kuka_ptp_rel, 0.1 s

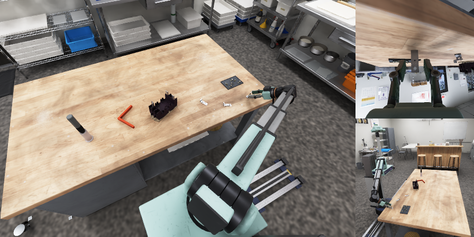R joints 68 75 193 197 52 -82 -103, 516 -688 43, 72 32 -62, -40 92 0, 42. Torso joints 680. Base. Camera 20 138 899, 52 -25 -82, -44 -90 0

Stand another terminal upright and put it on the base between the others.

PTP_REL {A1 -0.07, A2 0.06, A3 -1.3, A4 -1.3, A5 -0.41, A6 0.61, A7 0.36}
